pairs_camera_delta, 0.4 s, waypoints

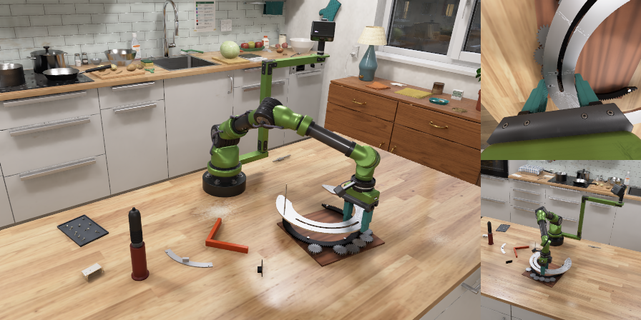R 353 191 1205, -2 91 42, -63 -34 70, 54. Camera 747, 3 -91 -42

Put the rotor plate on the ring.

position x=+2 y=+23 z=-6 rotation rx=+0.7 ry=-3.8 rz=-1.4 grip=-10
